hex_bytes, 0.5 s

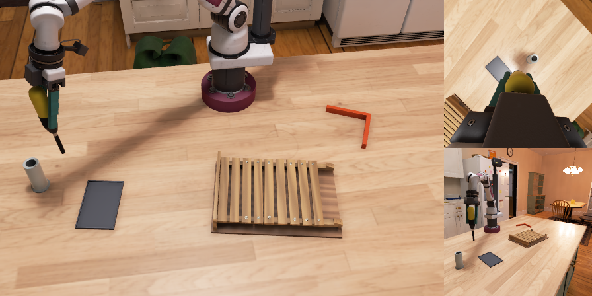R -387 736 766, -20 96 -19, -69 0 73, 34. Camera 995, 0 74 68, 100 0 0

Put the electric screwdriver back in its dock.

A03B0199D87586E67CB32
